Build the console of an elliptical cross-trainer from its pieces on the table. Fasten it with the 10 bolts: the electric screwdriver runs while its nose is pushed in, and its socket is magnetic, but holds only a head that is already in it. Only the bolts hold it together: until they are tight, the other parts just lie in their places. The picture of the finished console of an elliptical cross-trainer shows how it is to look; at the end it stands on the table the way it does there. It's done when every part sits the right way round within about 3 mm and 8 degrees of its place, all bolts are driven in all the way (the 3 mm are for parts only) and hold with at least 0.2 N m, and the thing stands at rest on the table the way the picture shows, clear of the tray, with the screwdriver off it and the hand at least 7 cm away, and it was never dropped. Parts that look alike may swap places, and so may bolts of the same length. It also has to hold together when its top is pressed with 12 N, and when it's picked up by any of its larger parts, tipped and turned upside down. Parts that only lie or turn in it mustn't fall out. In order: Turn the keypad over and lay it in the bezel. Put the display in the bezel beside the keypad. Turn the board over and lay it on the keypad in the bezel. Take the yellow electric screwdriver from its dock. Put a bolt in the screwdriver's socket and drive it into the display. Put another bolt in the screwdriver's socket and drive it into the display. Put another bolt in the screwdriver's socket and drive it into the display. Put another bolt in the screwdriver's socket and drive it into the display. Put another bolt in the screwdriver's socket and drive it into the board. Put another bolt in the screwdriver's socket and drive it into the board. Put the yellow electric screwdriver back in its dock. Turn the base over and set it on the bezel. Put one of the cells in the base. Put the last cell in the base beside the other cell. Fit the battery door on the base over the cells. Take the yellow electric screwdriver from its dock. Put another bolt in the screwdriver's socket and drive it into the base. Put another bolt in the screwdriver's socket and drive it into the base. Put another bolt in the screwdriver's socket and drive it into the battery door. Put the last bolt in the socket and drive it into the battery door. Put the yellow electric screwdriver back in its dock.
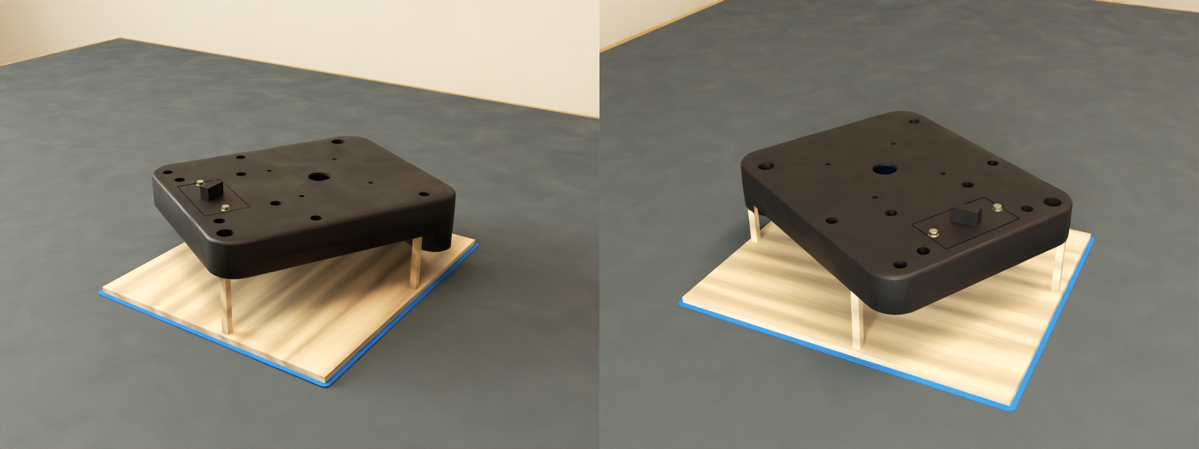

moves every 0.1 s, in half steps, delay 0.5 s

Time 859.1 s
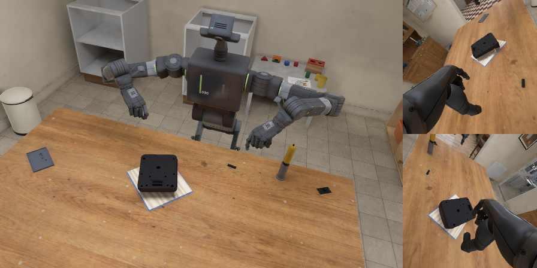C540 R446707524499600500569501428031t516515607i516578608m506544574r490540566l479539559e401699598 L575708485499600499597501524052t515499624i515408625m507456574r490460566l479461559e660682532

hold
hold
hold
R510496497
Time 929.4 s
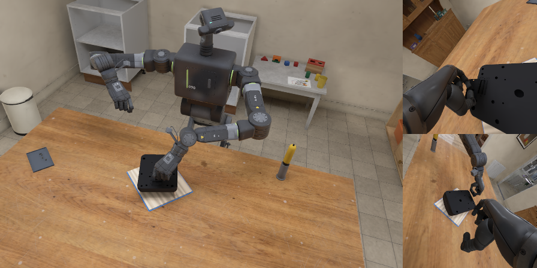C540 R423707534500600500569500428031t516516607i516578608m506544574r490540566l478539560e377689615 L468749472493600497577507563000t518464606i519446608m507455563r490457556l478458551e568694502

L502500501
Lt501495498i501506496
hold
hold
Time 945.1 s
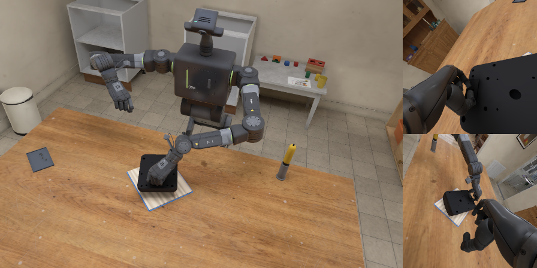C540 R423707534500600500569500428031t516516607i516578608m506544574r490540566l478539560e377689615 L465758472494600494582508557000t517464606i519446608m507455563r490457556l478458551e565699502

L502504501
hold
L502498501
hold
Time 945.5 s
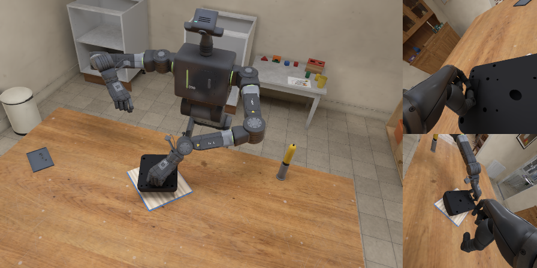C540 R423707534500600500569500428031t516516607i516578608m506544574r490540566l478539560e377689615 L464759471489599492581514556000t517464606i519446608m507455563r490457556l478458551e567702503

hold
hold
hold
hold
hold
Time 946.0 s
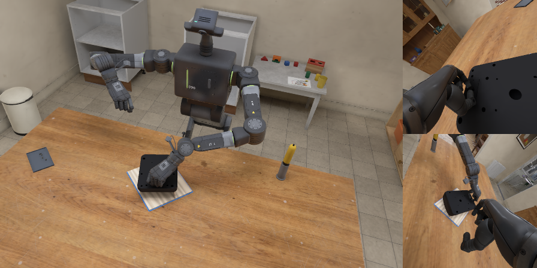C540 R423707534500600500569500428031t516516607i516578608m506544574r490540566l478539560e377689615 L464760472488599492581515557000t517464606i519446608m507455563r490457556l478458551e567702503

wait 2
L501500502
hold
L501500504
L501500504502500501500
L501500504504500501500
L503500503504500499500
L503500503503500497500
hold
L504498501501500498500
hold
L506500500501500496500
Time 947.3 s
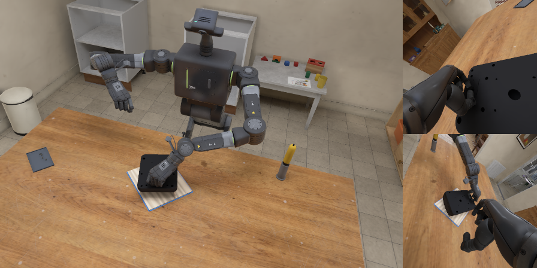C540 R423707534500600500569500428031t516516607i516578608m506544574r490540566l478539560e377689614 L464760472488599493581514557000t517464606i519446608m507455563r490457556l478458551e567702503

L504500501500500494500
L504498501
L504498501499500496500
L504498501499500496500
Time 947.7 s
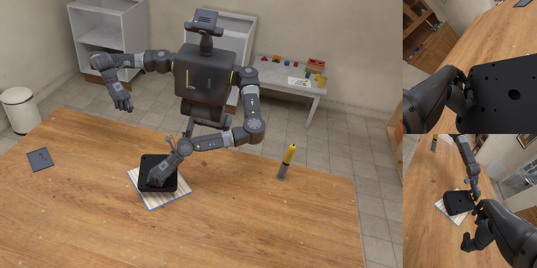C540 R423707534500600500569500428031t516516607i516578608m506544574r490540566l478539560e377689614 L465760472490599495581511557000t517464606i519446608m507455563r490457556l478458551e567701503

L504498501499500496500
hold
L502500499
L500500500499500502500
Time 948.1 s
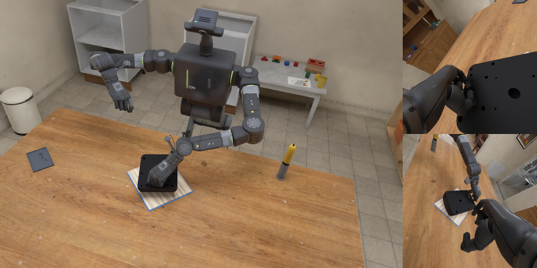C540 R423707534500600500569500428031t516516607i516578608m506544574r490540566l478539560e377689614 L465760472493600495582509557000t517464606i519446608m507455563r490457556l478458551e566701503

hold
hold
hold
hold
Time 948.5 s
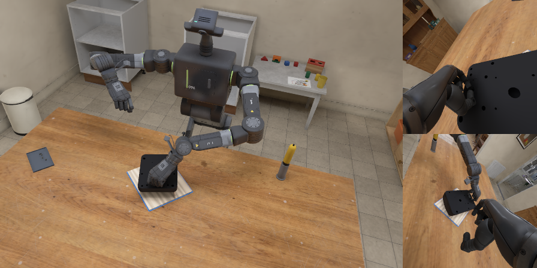C540 R423707534500600500569500428031t516516607i516578608m506544574r490540566l478539560e377689614 L466760472495600495582507557000t517464606i519446608m507455563r490457556l478458551e565700502

Le500618535
hold
L508502500
hold
hold
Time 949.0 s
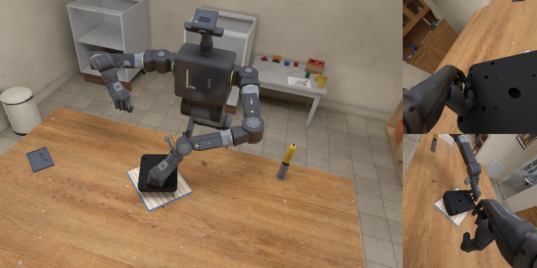C540 R423707534500600500569500428031t516516607i516578608m506544574r490540566l478539560e377689614 L465760472494600494582508557000t517464606i519446608m507455563r490457556l478458551e565701503

hold
hold
hold
hold
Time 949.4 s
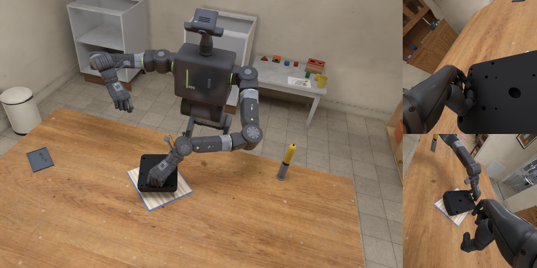C540 R423707534500600500569500428031t516516607i516578608m506544574r490540566l478539560e377689615 L465760472494600494582508557000t518464606i519446608m507455563r490457556l478458551e566715507

hold
hold
hold
hold
hold
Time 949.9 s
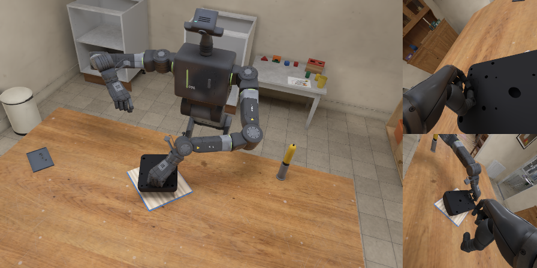C540 R423707534500600500569500428031t516516607i516578608m506544574r490540566l478539560e377689614 L465760472494600494582508557000t518464606i519446608m507455563r490457556l478458551e566715507

hold
hold
hold
hold
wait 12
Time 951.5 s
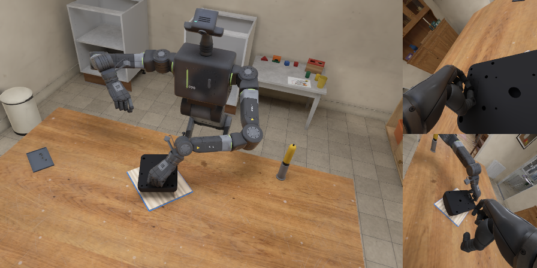C540 R423707534500600500569500428031t516516607i516578608m506544574r490540566l478539560e377689614 L465760472494600494582508557000t518464606i519446608m507455563r490457556l478458551e566715507

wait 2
Lt500495498
hold
Lt500498499i501503498
Lt501500500i500501500
Lt500501500i500499500
Lt500502500i500498500
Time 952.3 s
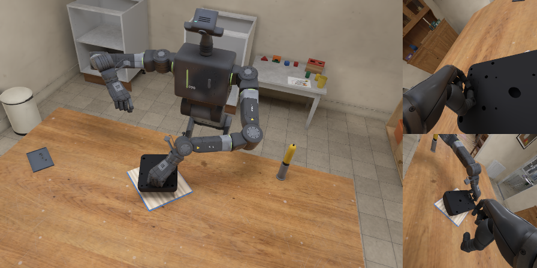C540 R423707534500600500569500428031t516516607i516578608m506544574r490540566l478539560e377689614 L465760472494600494582508557000t517464606i519446608m507455563r490457556l478458551e566715507

Lt500502500i500498500
hold
Lt500504501i499497500
Lt500505501
hold
Lt500503500i500499500
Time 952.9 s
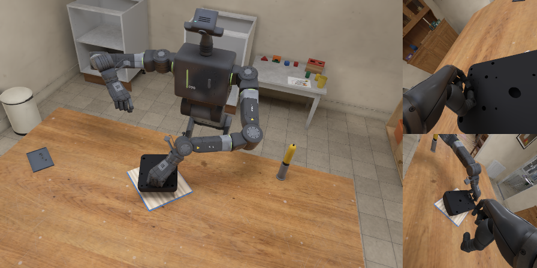C540 R423707534500600500569500428031t516516607i516578608m506544574r490540566l478539560e377689614 L465760472494600494582508557002t518467606i519444608m507455563r490457556l478458551e566715507

hold
hold
L502494501
L502486501
L502470501t500500501i500499500m500500501
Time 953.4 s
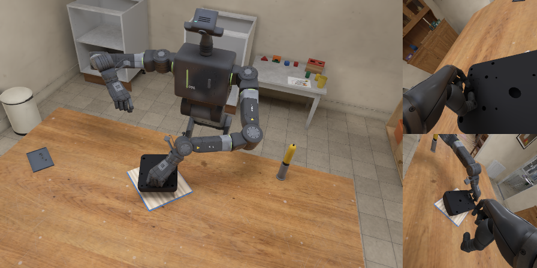C540 R423707534500600500569500428031t516516607i516578608m506544574r490540566l478539560e377689615 L465760472494600494582508557008t518471606i518441608m507455563r490457556l478458551e566715507

L504456501t500497500i500498500m500501505r500501502l500501501
L514446504500502500500t500496500m500500506r500502506l501502505
L528440509500504500500m500500506r500501504l500502504
L550440514499506498500m500500506r501503504l501501506
L573444520501510498500r500502504
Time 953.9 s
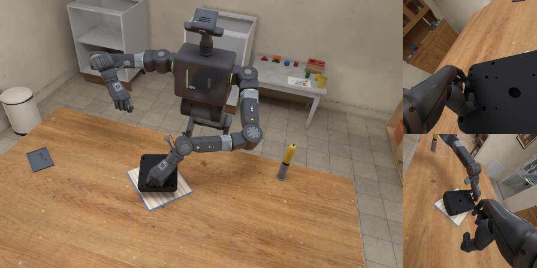C540 R423707534500600500569500428031t516516607i516578608m506544574r490540566l478539560e377689614 L465759472494600494582508557009t518472606i518441608m507455563r490457556l478458551e566714506

L590448523501512498500m499501503l501500504
L597450525503512497500r500500502
L600452529503512497500m500500501r500499502e594468514
L600454529503512497500
